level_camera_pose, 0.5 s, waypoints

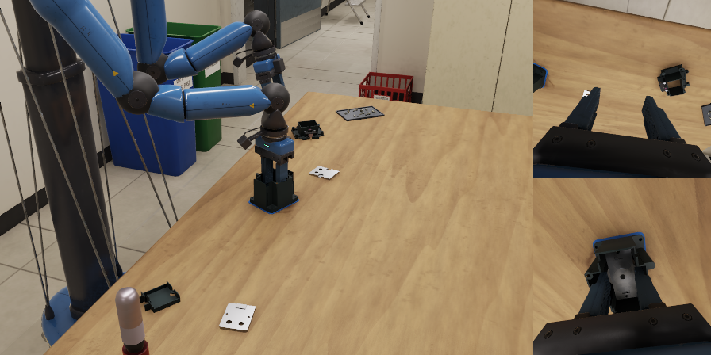R 10 677 1286, -1 100 0, -69 0 72, 39. L 22 563 1599, 25 96 -10, 39 0 92, 66. Base. Camera 737, -1 46 89, 100 2 0
R502669572499600500431500572039 L505641650525596490539500592066 B500500500

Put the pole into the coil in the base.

R502667572
